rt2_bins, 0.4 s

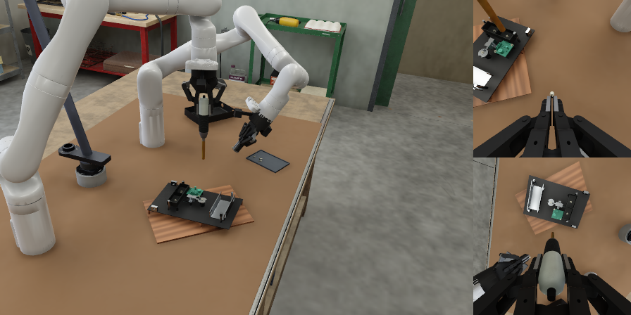R 384 92 321, 2 -2 -100, -95 -31 -2, 30. L 464 233 131, -49 -27 -83, -47 88 -1, 2. Camera 830 -972 829, -25 82 -51, 94 33 6

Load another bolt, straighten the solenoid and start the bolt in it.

0 128 128 127 128 128 128 193 112 79 137 96 182 179 255
